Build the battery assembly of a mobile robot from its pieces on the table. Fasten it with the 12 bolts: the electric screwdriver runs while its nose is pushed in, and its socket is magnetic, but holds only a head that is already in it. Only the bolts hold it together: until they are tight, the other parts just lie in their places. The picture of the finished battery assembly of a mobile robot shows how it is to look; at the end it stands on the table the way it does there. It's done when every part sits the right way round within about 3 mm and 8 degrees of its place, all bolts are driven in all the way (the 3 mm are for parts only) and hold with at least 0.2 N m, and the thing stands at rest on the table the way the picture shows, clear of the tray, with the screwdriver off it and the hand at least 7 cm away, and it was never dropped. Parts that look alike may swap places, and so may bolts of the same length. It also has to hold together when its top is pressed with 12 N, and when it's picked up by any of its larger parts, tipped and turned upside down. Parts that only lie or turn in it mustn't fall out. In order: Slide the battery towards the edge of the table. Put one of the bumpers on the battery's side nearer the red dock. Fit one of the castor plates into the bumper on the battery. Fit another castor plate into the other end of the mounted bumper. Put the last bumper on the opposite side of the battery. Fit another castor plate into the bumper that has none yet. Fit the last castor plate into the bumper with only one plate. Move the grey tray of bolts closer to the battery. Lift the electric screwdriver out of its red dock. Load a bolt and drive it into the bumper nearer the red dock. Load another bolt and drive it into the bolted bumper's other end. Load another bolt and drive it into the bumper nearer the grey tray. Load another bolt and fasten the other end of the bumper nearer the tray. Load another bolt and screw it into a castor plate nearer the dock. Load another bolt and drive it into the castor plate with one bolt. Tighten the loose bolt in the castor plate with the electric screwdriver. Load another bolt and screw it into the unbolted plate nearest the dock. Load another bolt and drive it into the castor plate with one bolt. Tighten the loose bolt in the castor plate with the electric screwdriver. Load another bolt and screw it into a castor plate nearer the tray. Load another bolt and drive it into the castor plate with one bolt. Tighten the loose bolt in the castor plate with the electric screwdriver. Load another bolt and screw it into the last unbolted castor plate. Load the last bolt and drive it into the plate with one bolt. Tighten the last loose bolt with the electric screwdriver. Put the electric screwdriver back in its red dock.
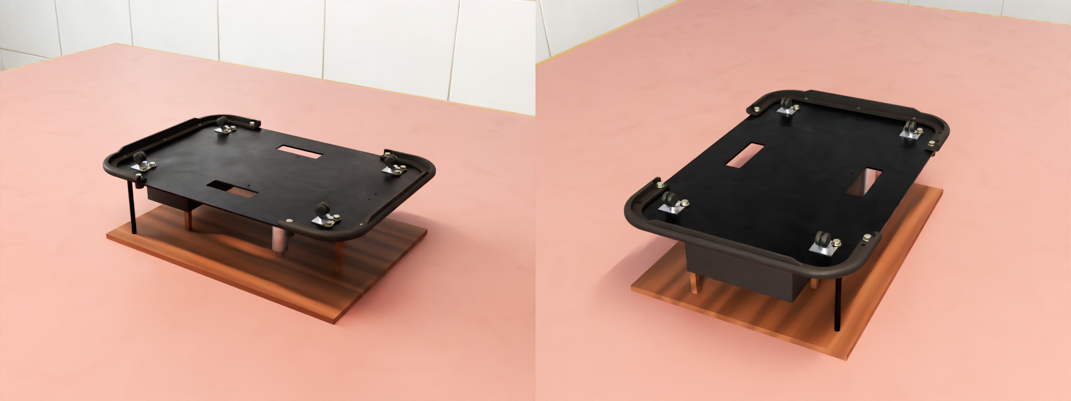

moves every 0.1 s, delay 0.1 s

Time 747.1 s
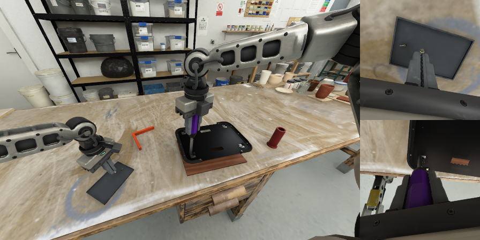C535 R518570331499600500582500558029e585499308 L445610319516599503471507405002e398535259 E480535

R501499500 L525493500500485490500
R500500500 L525493500500485490500
L526493499500485490500
L526493499501485490500
R501500499 L526493499501485490500
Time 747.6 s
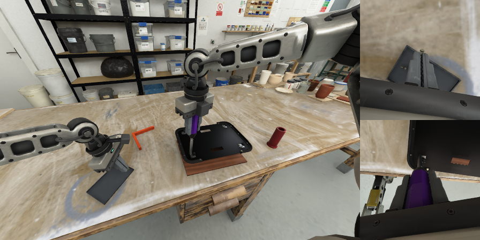C535 R518570331500600500582500558029e585499308 L459606319532594511501511401002e397537258 E480535

R501500500 L526493500500485490500
R501500501 L525493500500485490500
R500501501 L525493500500485490500e499499499
R500501499 L525492500501485490500
R500503499 L525492500501485490500
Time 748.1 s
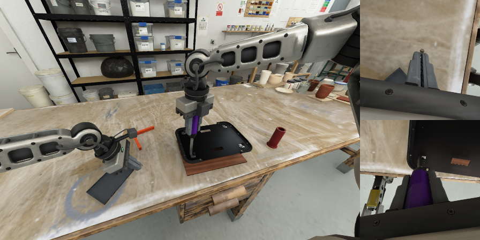C535 R518570331499600500582501558029e585499309 L471603319543588521529509405002e397537258 E480535

R500504500 L524493500500484490500
R500505500 L524493501500484490500
R500505500 L523494500500486491500
L519494500500488492500
L513495500500491494500
